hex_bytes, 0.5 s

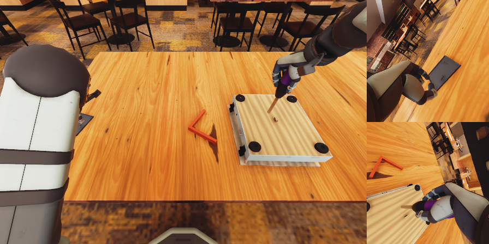R 282 287 376, 18 98 -3, -34 9 94, 25, tips 12 16 105, 18 54 105, 2 54 105, -11 48 102. L -424 490 414, -5 100 5, 94 6 -34, 4, tips 14 -27 91, 15 -51 91, 6 -36 62, -8 -34 55. Base. Head 0 50. Camera 557, 0 77 64, 100 0 0

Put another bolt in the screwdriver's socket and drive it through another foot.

800800800800800800DF180080080080080080080C7FC7FD8008008008006D69AB84A7E9520F26800800800800800800800800800800800800800800800800800
